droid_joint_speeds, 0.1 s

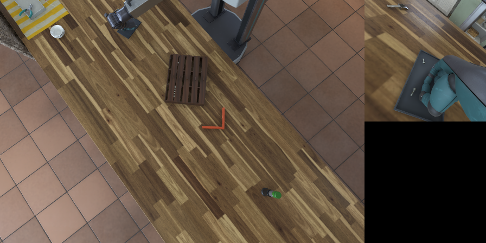R joints 12 74 238 -17 -97 163, 661 -198 -1, 20 -12 -97, -97 -18 -18, 0, tips 18 43 102, 20 54 102, 7 33 73, -8 29 67, -17 31 59. Torso joints 663. Base. Camera 926 781 1434, -11 -17 -98, -79 61 -2

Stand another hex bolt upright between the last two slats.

[-0.01, 0.05, -0.014, 0.00, -0.05, -0.01, 1.00, 0.000, 0.000, 0.000, 0.000, 0.000, 0.000, 0.000, 0.000, 0.000, -0.008, -0.002, 0.014, -0.005, -0.001, 0.012, 0.001, 0.000, 0.000, 0.00]
